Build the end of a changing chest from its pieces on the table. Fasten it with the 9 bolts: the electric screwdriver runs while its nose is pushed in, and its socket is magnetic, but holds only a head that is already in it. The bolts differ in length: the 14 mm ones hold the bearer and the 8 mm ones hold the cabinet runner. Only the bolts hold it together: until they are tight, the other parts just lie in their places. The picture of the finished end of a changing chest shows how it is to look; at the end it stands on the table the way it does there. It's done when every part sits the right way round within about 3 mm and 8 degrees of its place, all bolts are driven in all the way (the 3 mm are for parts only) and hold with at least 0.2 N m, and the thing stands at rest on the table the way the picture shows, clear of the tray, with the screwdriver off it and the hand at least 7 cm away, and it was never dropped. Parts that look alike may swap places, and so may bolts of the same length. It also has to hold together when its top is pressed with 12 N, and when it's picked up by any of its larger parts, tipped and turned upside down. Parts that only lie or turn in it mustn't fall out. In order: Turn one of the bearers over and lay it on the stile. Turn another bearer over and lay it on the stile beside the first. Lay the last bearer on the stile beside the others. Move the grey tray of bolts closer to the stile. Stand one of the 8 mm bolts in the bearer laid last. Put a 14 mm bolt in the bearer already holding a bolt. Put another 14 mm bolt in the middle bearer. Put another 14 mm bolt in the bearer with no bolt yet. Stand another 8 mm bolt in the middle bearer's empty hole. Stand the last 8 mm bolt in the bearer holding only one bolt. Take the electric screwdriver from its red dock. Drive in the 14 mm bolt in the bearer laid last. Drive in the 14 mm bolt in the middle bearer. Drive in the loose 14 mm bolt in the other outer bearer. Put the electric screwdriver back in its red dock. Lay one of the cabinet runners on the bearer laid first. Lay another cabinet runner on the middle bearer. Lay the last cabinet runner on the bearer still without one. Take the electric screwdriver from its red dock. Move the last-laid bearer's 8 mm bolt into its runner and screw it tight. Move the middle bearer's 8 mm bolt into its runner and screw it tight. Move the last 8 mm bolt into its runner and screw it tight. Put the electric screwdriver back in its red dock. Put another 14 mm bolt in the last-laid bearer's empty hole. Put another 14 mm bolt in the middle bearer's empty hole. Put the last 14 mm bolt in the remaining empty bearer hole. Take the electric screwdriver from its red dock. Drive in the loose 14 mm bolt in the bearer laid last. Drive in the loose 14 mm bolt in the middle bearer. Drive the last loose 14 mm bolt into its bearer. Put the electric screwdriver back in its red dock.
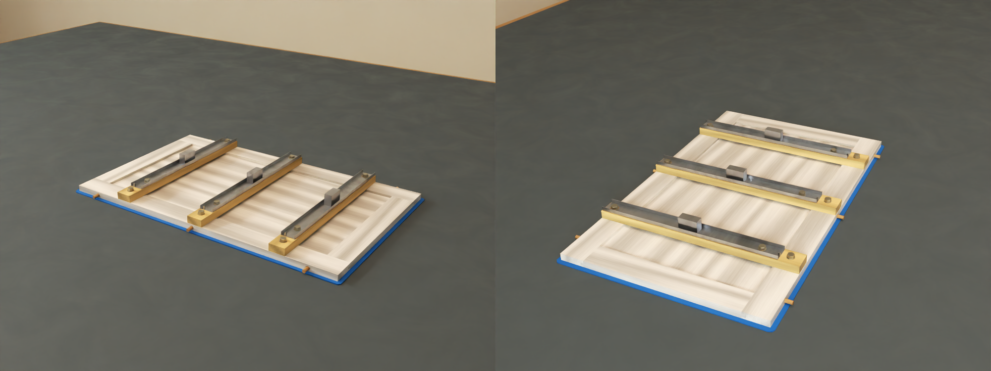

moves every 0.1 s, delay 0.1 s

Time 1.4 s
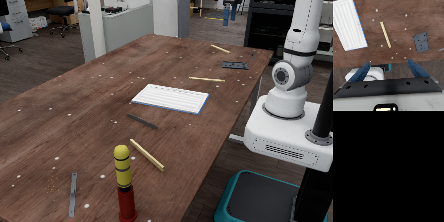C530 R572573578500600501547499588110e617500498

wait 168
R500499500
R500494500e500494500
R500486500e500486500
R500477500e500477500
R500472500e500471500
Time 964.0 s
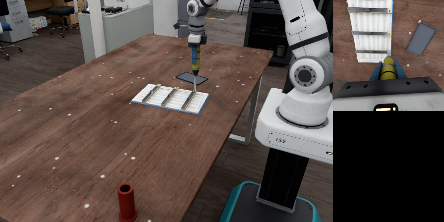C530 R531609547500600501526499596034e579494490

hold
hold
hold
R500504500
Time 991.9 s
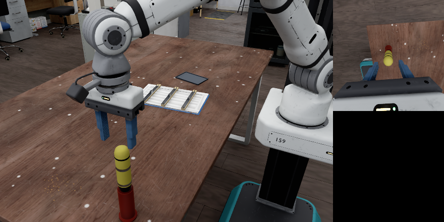C530 R473588371499600500410499544058e552508416

done
